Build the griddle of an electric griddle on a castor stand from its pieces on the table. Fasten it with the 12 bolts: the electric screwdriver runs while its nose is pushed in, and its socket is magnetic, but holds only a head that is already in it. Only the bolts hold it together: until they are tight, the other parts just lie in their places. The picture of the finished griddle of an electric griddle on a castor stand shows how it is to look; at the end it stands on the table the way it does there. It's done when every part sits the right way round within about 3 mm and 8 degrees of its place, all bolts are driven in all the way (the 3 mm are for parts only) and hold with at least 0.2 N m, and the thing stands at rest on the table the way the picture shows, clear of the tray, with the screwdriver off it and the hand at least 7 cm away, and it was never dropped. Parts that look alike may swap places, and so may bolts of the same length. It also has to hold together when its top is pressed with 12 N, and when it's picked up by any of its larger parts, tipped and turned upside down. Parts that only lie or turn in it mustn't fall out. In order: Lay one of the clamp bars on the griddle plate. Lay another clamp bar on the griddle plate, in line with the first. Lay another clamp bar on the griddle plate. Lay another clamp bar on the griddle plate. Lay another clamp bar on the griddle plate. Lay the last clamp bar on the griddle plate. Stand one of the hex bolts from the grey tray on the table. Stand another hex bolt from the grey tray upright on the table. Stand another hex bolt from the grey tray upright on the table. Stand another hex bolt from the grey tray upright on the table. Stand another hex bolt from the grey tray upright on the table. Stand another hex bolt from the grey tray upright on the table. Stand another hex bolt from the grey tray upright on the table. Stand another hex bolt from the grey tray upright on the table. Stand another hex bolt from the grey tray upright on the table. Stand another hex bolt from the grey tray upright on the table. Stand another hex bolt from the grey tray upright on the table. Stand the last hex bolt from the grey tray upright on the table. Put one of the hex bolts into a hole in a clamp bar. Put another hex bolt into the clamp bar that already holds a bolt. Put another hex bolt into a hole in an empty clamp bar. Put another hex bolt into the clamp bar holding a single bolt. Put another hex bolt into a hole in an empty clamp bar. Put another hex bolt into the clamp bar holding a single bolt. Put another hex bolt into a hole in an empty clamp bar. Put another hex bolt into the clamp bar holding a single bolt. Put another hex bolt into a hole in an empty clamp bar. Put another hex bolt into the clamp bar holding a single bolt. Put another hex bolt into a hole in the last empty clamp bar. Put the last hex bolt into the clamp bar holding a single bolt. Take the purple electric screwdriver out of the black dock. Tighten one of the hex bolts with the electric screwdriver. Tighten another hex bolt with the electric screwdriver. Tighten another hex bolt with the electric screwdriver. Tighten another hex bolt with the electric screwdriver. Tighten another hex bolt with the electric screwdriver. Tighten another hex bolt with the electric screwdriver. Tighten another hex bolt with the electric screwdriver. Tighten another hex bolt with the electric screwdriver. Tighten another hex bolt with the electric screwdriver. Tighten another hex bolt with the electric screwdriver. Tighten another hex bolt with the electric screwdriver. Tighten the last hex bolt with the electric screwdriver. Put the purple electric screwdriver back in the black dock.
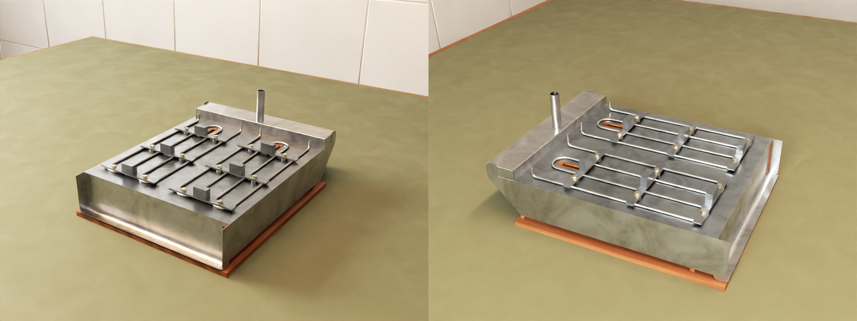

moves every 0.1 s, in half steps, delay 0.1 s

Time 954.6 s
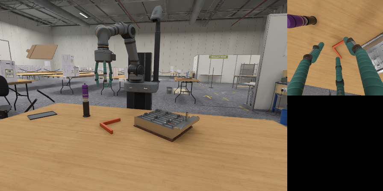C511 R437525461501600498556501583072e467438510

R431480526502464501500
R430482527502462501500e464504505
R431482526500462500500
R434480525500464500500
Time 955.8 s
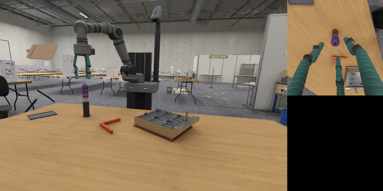C511 R404517474501600499499501600072e447439514

R501502498500500500500
hold
hold
hold
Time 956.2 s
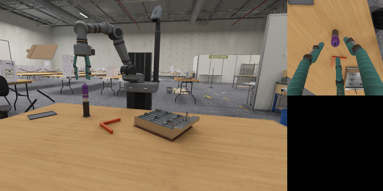C511 R404517474500600500498500600072e447440514

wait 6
R500502500500500500476
R500508500
R500518500
R502530501
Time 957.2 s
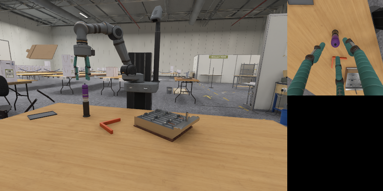C511 R404519474500600500498500600056e447440513

R502542501502500501500
R499546502
R500544500500500503500
R500538503
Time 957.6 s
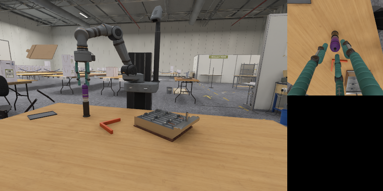C511 R404529474500600501498499600048e447441512

R502532501
R500534500
R498540499
R500544500
